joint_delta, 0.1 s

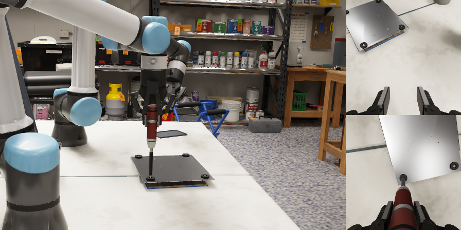R joints 27 -10 119 109 90 -55, 354 -119 217, 0 1 -100, 99 -14 0, 32. L joints -27 2 112 82 69 30, 458 372 180, -29 -54 -79, -88 47 0, 40. Camera 232 -1391 485, 14 97 -19, 99 -13 4

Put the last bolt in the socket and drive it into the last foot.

R500501502503500500490
